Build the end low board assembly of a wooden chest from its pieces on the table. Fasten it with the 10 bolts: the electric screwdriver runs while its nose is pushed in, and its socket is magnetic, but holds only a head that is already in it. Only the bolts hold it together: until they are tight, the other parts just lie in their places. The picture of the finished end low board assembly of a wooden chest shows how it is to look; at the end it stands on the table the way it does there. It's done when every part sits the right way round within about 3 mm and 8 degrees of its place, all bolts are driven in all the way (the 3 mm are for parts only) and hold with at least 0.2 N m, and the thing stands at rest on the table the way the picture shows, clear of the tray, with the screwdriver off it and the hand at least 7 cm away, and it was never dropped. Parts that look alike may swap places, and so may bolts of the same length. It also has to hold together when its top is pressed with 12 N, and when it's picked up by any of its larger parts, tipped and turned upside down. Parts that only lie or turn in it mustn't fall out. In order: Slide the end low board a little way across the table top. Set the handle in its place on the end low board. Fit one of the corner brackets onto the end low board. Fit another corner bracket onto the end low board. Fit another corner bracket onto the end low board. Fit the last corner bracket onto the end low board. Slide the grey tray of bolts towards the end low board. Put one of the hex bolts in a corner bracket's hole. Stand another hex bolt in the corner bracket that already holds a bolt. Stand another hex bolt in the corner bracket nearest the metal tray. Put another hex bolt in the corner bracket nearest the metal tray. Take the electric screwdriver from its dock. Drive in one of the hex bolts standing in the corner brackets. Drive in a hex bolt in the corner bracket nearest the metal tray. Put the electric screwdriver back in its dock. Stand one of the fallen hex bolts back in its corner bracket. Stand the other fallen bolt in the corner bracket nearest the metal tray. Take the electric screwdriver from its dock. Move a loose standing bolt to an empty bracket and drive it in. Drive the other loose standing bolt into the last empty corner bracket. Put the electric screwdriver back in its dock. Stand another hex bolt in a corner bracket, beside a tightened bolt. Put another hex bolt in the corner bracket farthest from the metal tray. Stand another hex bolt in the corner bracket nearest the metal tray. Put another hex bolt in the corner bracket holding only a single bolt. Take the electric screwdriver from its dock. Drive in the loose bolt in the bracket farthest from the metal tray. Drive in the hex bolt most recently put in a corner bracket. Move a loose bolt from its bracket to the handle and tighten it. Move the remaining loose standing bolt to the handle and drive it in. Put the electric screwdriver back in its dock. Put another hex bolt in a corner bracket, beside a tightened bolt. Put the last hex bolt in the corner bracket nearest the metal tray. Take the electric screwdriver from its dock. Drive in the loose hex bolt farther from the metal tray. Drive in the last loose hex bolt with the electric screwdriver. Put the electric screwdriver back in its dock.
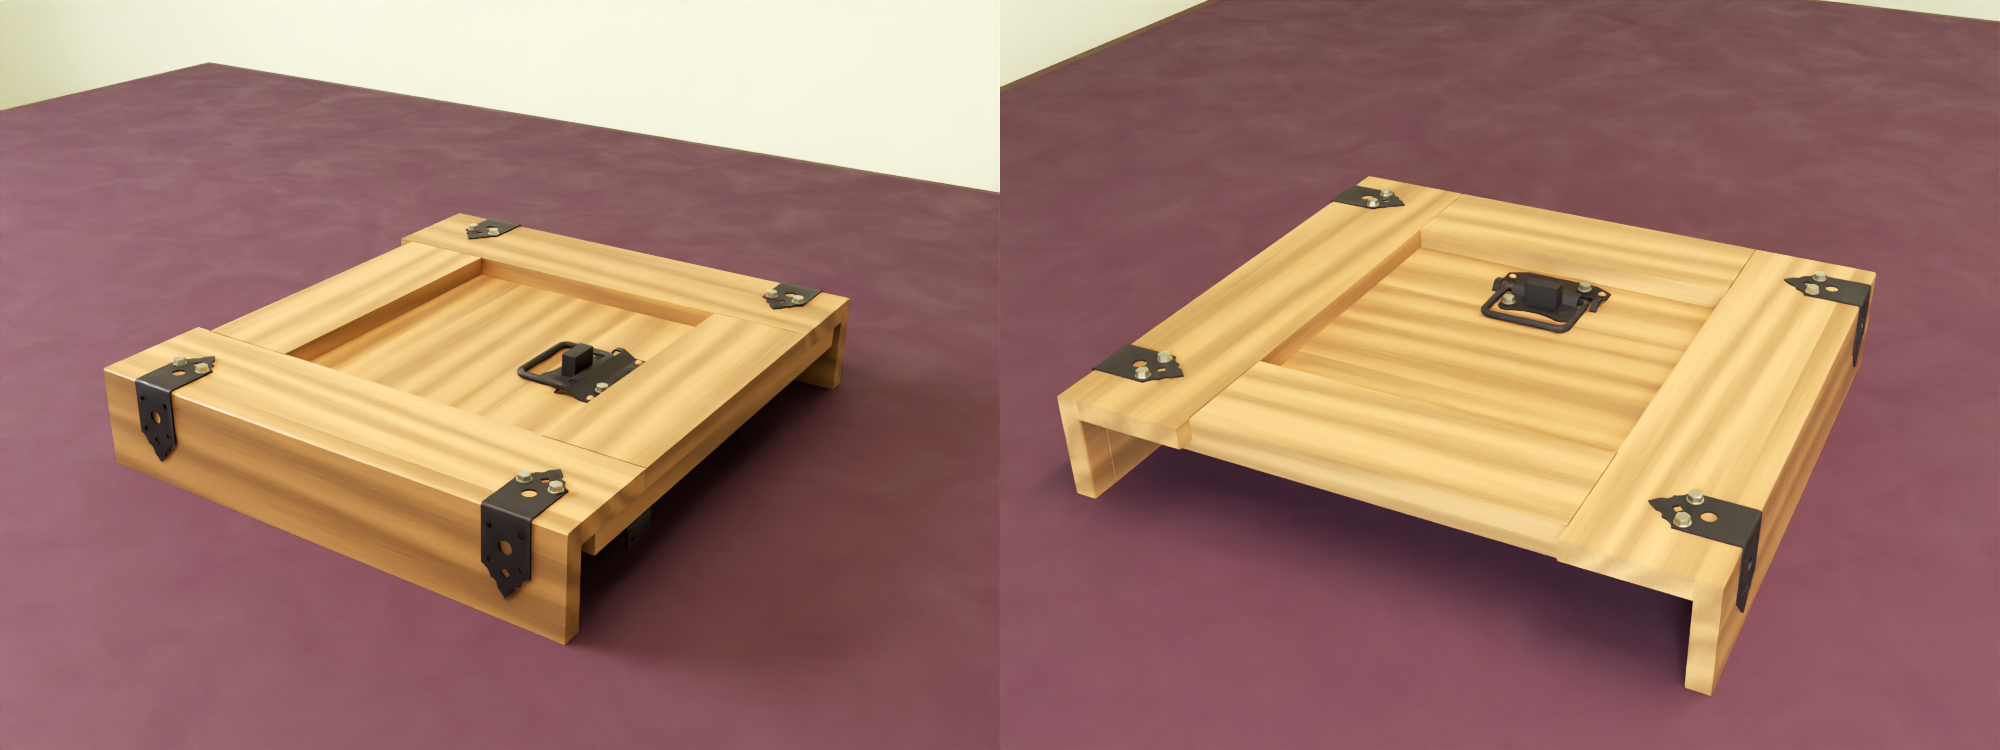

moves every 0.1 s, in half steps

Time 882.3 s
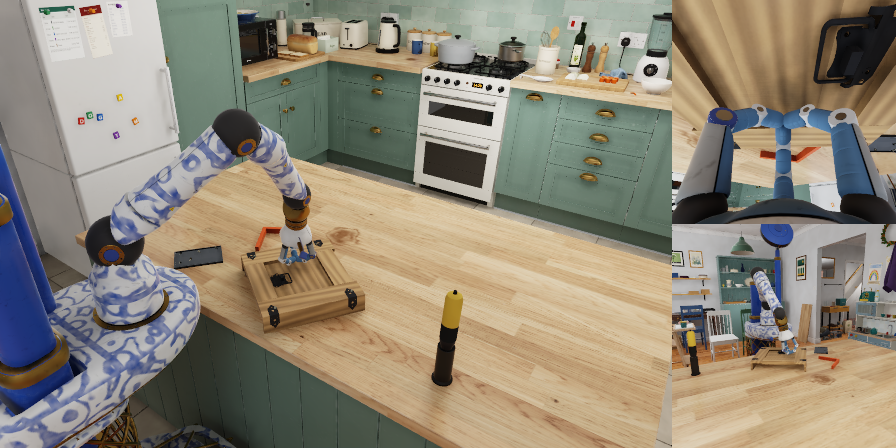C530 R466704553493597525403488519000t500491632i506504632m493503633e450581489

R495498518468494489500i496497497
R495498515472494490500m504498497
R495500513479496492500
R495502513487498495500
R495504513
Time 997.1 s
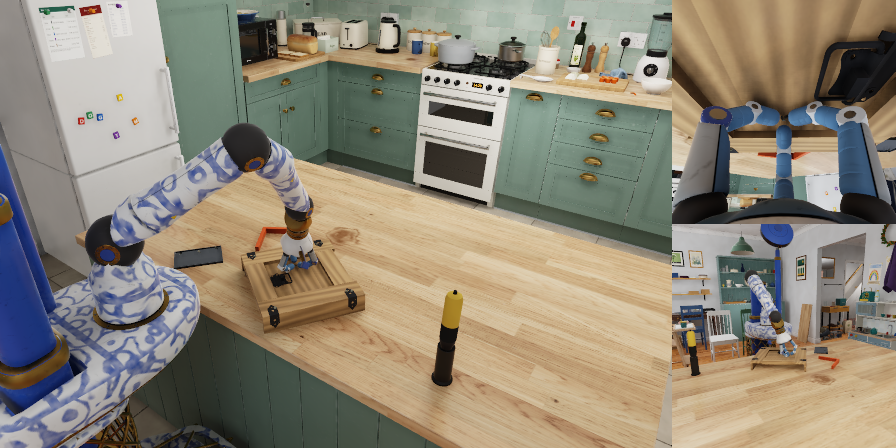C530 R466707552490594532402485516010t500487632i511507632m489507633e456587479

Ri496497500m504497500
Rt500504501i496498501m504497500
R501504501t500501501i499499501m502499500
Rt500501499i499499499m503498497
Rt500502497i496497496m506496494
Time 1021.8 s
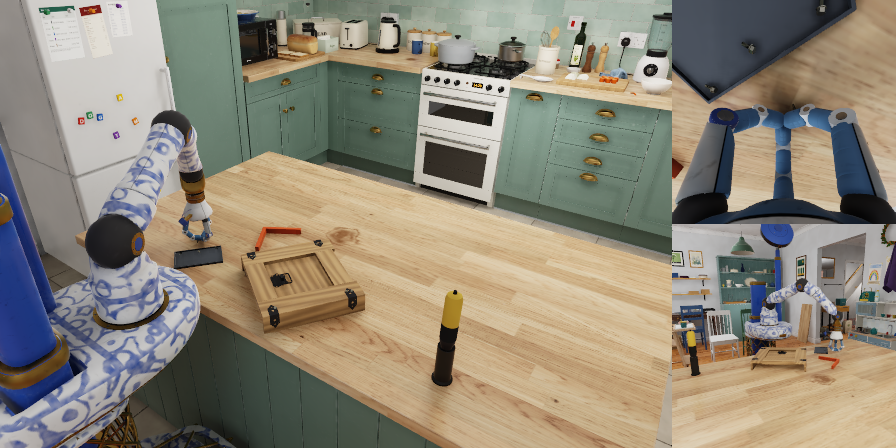C530 R385718606501600500428501569000t500492632i507504632m493503632e399599543

R489500497
R490500498
R490498498
R490498495
R490496495
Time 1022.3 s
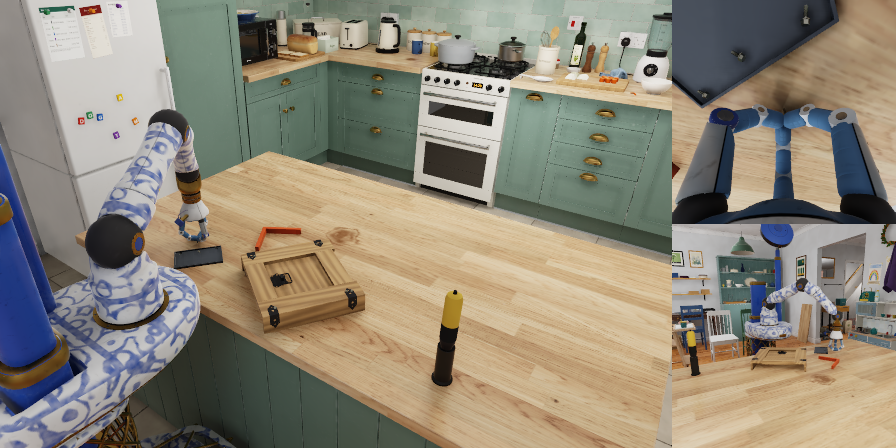C530 R382718606501600500427501569000t500492632i507504632m493503632e398599543

R494490497
R496480498
R499474499
R501482499
hold
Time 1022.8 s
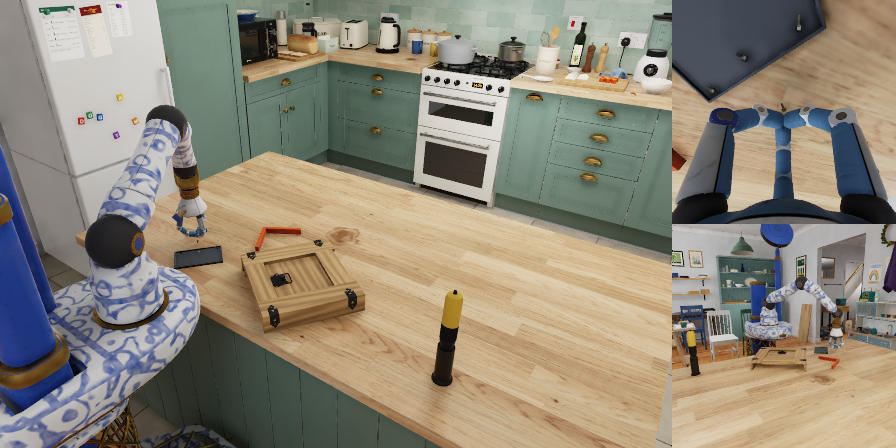C530 R382714605501600500428501569000t500492632i507504632m493503632e397596542

R500498500
hold
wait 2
R500496508t500502499i496498498m504499498
R499490520t500500499i499500499m501501499
R498488524t500494501i506504501m495504501
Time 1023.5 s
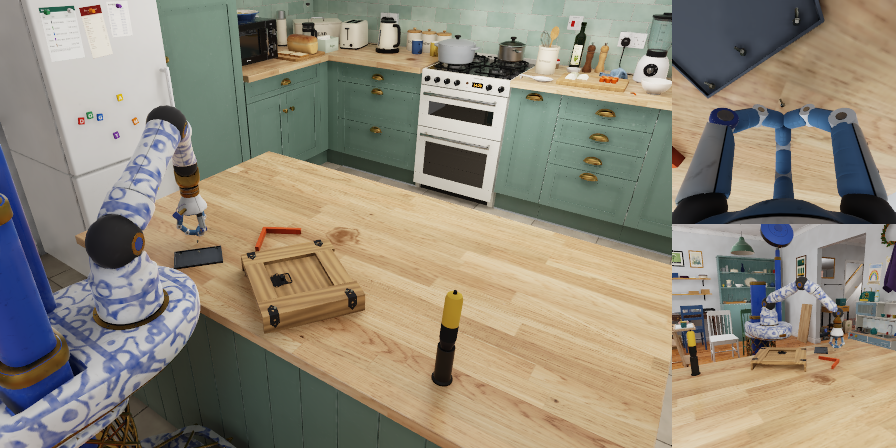C530 R381713607501600500428501569000t500492632i507504632m493503632e397596542

R498488521t500493501m494504501
R498492513
Rt500497500
Rm499501500
hold
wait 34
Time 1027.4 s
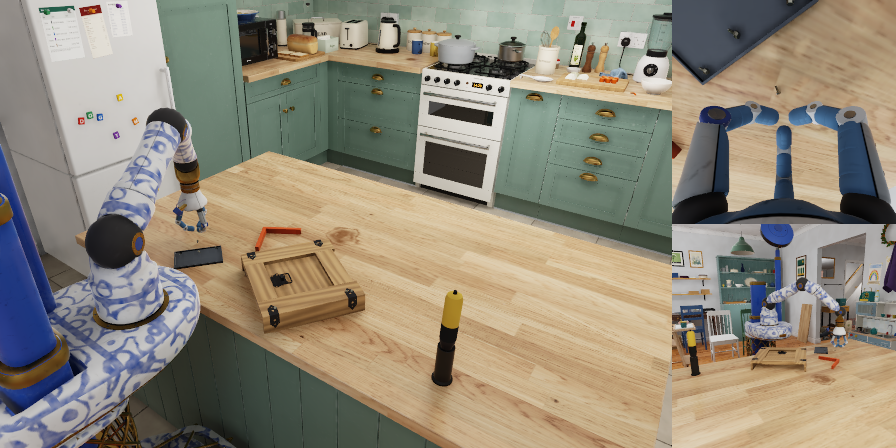C530 R381711610501600500428501569014t500485633i513507633m487507633e397598543

R501500499500502500500
R501502499500512500500
R500502497500522500500
R500502497500534500500
R499504496500544500500
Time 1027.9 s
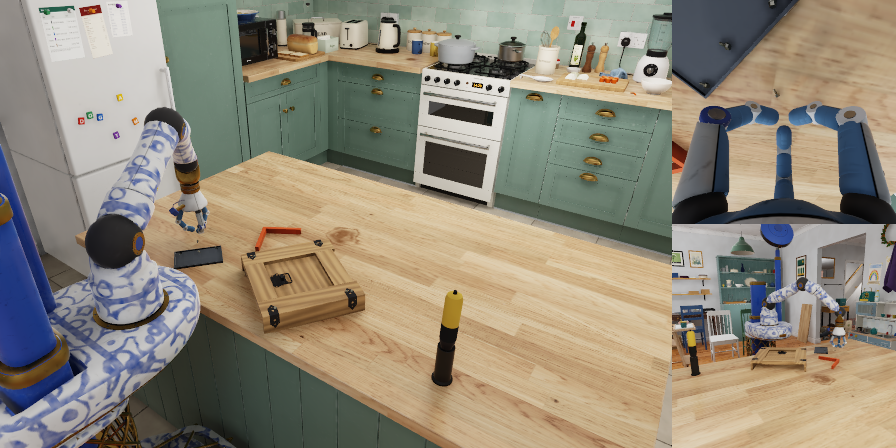C530 R382712610501600500443501582014t500485633i513507633m487508633e396597543

R500506494500550500500
R502506493500556500500
R502506493501560499500
R499506493501560499500
R499504493501560501500
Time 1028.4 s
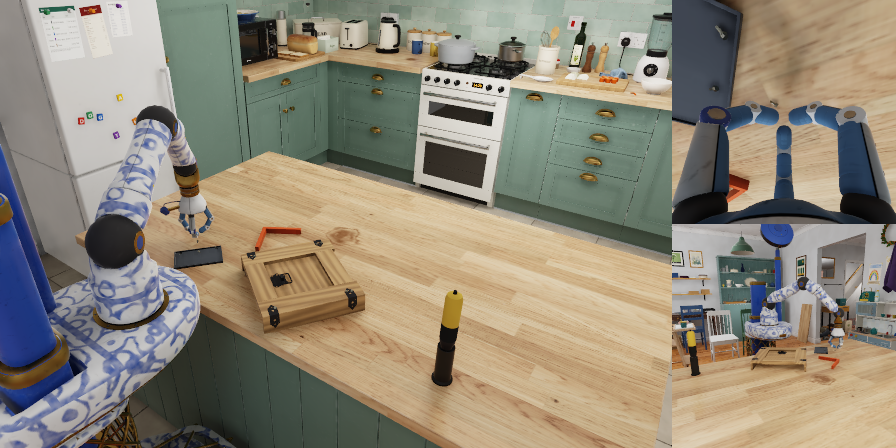C530 R383713609501600500492500600014t500485633i513507633m487508633e391596543

R502504493501560501500t500501500
R500504494500560500500
R500506494500558500500
R502506493500558500500
R502506493500558500500
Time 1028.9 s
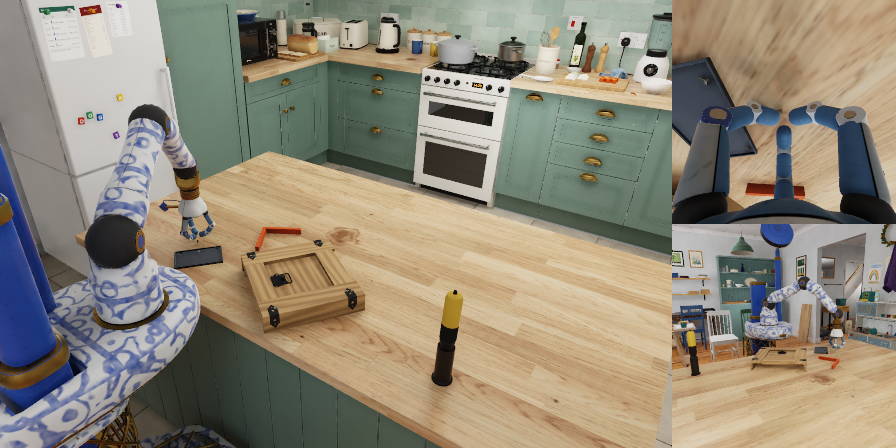C530 R386715607500600500546500589013t500486633i513507633m487508633e387595543

R502504496500552500500
R502504496500546500500
R502504496500540500500
R497504497500532500500
R500506497500520500500
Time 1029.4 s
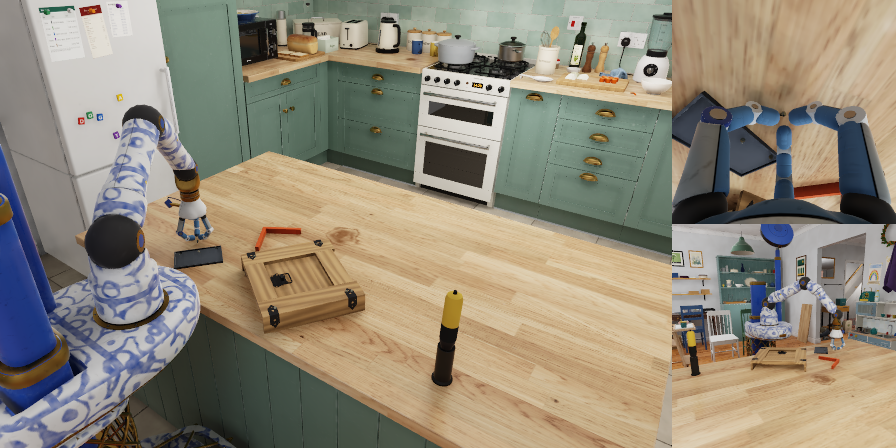C530 R387716606500600500576500565013t500486633i513507633m487508633e383596543

R500508497500512500500
R501510499
R500512500
R500508500
hold
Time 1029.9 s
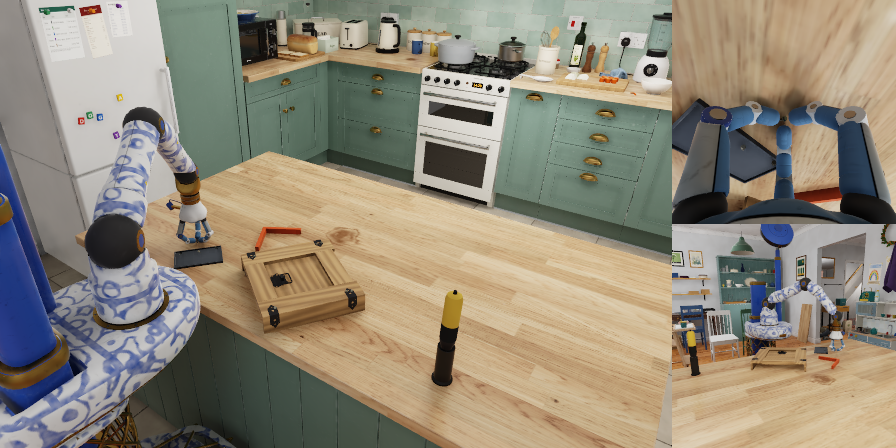C530 R387719605500600500578500563013t500486633i513507633m487508633e383597543

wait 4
R500502500
R500504500
R500504500
R501504499
R501504499
